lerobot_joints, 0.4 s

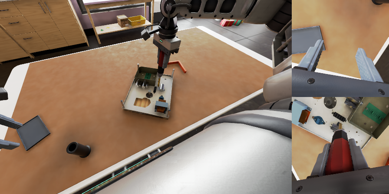R joints 107 57 -107 103 -81 85 -51, 442 -272 961, 0 2 -100, 100 9 0, 31. L joints 78 74 -77 122 -92 93 -37, 358 300 932, 0 -1 -100, -100 -9 0, 60. Torso joints 389. Base. Head -25 54. Camera 106 -31 1253, 53 -25 -81, -42 -91 0
{"right_j1.pos": 106.7, "right_j2.pos": 57.1, "right_j3.pos": -106.6, "right_j4.pos": 102.8, "right_j5.pos": -81.0, "right_j6.pos": 84.9, "right_j7.pos": -51.1, "right_grip.pos": 28, "left_j1.pos": 78.4, "left_j2.pos": 73.7, "left_j3.pos": -77.5, "left_j4.pos": 122.3, "left_j5.pos": -91.8, "left_j6.pos": 92.6, "left_j7.pos": -36.9, "left_grip.pos": 55, "t1.pos": 389.3, "forward.pos": 0.0, "left.pos": 0.0, "turn_left.pos": 0.0, "pan.pos": -25.1, "tilt.pos": 54.1}

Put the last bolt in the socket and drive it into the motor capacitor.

{"right_j1.pos": 106.2, "right_j2.pos": 57.8, "right_j3.pos": -106.8, "right_j4.pos": 103.5, "right_j5.pos": -81.6, "right_j6.pos": 84.3, "right_j7.pos": -51.1, "right_grip.pos": 0, "left_j1.pos": 78.4, "left_j2.pos": 73.7, "left_j3.pos": -77.5, "left_j4.pos": 122.3, "left_j5.pos": -91.8, "left_j6.pos": 92.6, "left_j7.pos": -36.9, "left_grip.pos": 55, "t1.pos": 389.4, "forward.pos": 0.1, "left.pos": 0.0, "turn_left.pos": 0.0, "pan.pos": -24.9, "tilt.pos": 54.1}
